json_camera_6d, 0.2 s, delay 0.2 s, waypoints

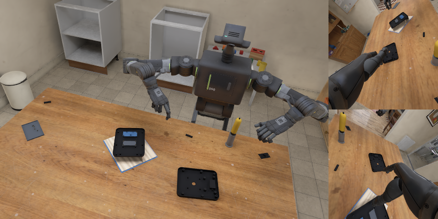R -20 9 1281, -7 76 64, 69 50 -52, 96, tips 15 -10 124, 24 102 125, 6 105 125, -10 40 66, -22 39 59. L 496 135 1187, -7 76 64, 97 -10 23, 0, tips 64 -96 80, 23 -80 105, 5 -84 111, -13 -78 106, -32 -68 91. Base. Camera 1126, 7 -76 -65
{"right": {"position": [-0.020, 0.009, 1.281], "rotation": [0.716, -0.409, 0.566, 0.694, 0.502, -0.516], "gripper": 0.096, "thumb": [0.015, -0.010, 0.124], "index": [0.024, 0.102, 0.125], "middle": [0.006, 0.105, 0.125], "ring": [-0.010, 0.040, 0.066], "little": [-0.022, 0.039, 0.059]}, "left": {"position": [0.496, 0.135, 1.187], "rotation": [-0.237, -0.638, 0.733, 0.969, -0.098, 0.228], "gripper": 0.000, "thumb": [0.064, -0.096, 0.080], "index": [0.023, -0.080, 0.105], "middle": [0.005, -0.084, 0.111], "ring": [-0.013, -0.078, 0.106], "little": [-0.032, -0.068, 0.091]}, "base": [0.000, 0.000, 0.000]}

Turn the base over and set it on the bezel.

{"right": {"position": [0.018, 0.054, 1.279], "rotation": [0.640, -0.460, 0.616, 0.765, 0.457, -0.454], "gripper": 0.064, "thumb": [0.015, 0.007, 0.124], "index": [0.024, 0.086, 0.125], "middle": [0.006, 0.085, 0.125], "ring": [-0.010, 0.040, 0.065], "little": [-0.021, 0.040, 0.058]}, "left": {"position": [0.495, 0.136, 1.187], "rotation": [-0.244, -0.639, 0.729, 0.967, -0.103, 0.233], "gripper": 0.000, "thumb": [0.064, -0.096, 0.080], "index": [0.023, -0.080, 0.105], "middle": [0.005, -0.084, 0.111], "ring": [-0.013, -0.078, 0.106], "little": [-0.032, -0.068, 0.091]}, "base": [0.000, 0.000, 0.000]}
